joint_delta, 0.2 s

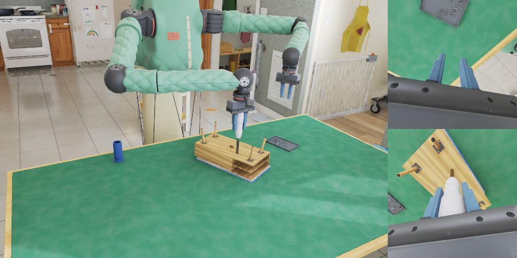R joints 71 27 -79 94 -107 93 65, 804 -21 208, 1 0 -100, 0 -100 0, 35. L joints 85 73 -97 123 82 -80 -13, 614 398 231, 0 0 -100, -89 -45 0, 28. Torso joints 763. Base. Camera 1829 -773 766, -81 42 -42, 45 89 2

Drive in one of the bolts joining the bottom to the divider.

R499499499496505504498466 B500500500
